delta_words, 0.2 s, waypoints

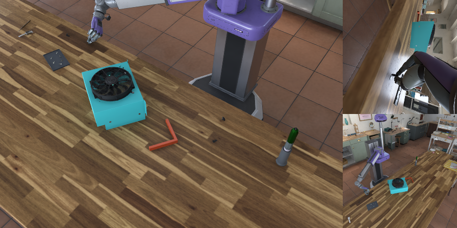R -458 1321 1615, -67 64 -36, 47 0 -88, 0, tips 15 39 121, 17 55 121, 6 36 85, -8 31 76, -18 32 68. Base. Camera 1344, 0 77 63, 100 0 0

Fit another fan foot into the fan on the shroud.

Rt501506498i501494498m500498496r500499496l501499496
